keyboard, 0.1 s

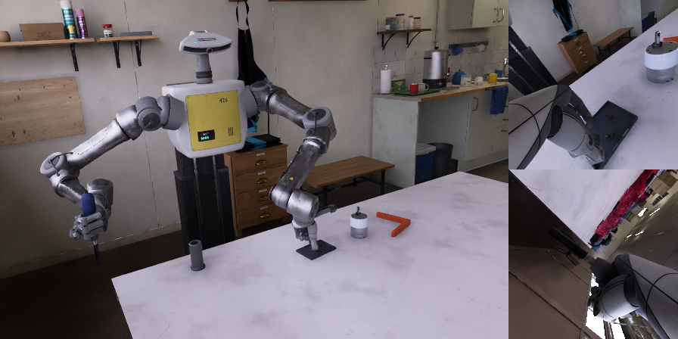R -507 430 919, -46 3 -89, 88 10 -45, 0, tips 22 64 115, 22 41 72, 6 41 72, -10 34 69. L 152 639 1176, 20 98 4, 18 0 -98, 4, tips 17 -37 122, 18 -66 124, 7 -47 80, -11 -44 71. Base. Camera 1427, -2 29 96, 100 7 0

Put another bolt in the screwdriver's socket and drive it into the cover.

-
